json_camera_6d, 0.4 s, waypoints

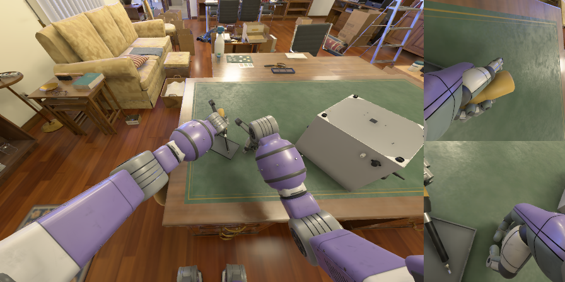R 153 47 635, -32 66 68, 67 -35 66, 1, tips 17 35 106, 18 59 108, 7 43 74, -10 40 66. L 88 -121 708, 71 -38 59, 54 -24 -81, 0, tips 66 -95 79, 21 -32 78, 5 -27 63, -11 -27 54. Base. Head -2 51. Camera 534, 0 -63 -78
{"right": {"position": [0.153, 0.047, 0.635], "rotation": [-0.675, -0.660, 0.331, 0.667, -0.353, 0.656], "gripper": 0.001, "thumb": [0.017, 0.035, 0.106], "index": [0.018, 0.059, 0.108], "middle": [0.007, 0.043, 0.074], "ring": [-0.010, 0.040, 0.066]}, "left": {"position": [0.088, -0.121, 0.708], "rotation": [-0.453, -0.891, -0.031, 0.536, -0.245, -0.808], "gripper": 0.000, "thumb": [0.066, -0.095, 0.079], "index": [0.021, -0.032, 0.078], "middle": [0.005, -0.027, 0.063], "ring": [-0.011, -0.027, 0.054]}, "base": [0.000, 0.000, 0.000], "head": [-0.029, 0.890]}

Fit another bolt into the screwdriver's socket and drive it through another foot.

{"right": {"position": [0.153, 0.047, 0.635], "rotation": [-0.675, -0.660, 0.331, 0.667, -0.353, 0.656], "gripper": 0.001, "thumb": [0.017, 0.035, 0.106], "index": [0.018, 0.059, 0.108], "middle": [0.007, 0.043, 0.074], "ring": [-0.010, 0.040, 0.066]}, "left": {"position": [0.088, -0.121, 0.708], "rotation": [-0.451, -0.892, -0.034, 0.538, -0.241, -0.808], "gripper": 0.000, "thumb": [0.064, -0.095, 0.080], "index": [0.021, -0.032, 0.073], "middle": [0.005, -0.029, 0.061], "ring": [-0.011, -0.029, 0.051]}, "base": [0.000, 0.000, 0.000], "head": [-0.032, 0.889]}
